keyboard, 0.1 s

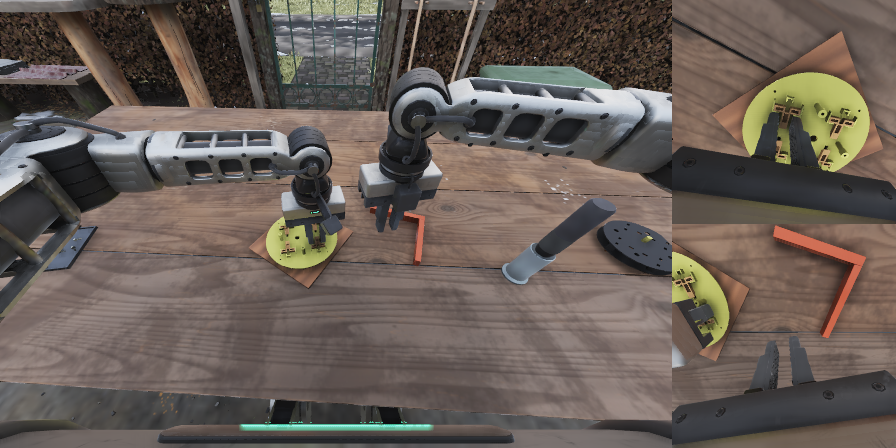R 95 318 267, 1 100 -1, 98 0 18, 15. L -43 396 295, -1 100 0, -98 -1 -20, 15. Base. Head 0 50. Camera 423, 0 77 64, 100 0 0

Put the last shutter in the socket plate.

R> d2 w1 L> r2 z8
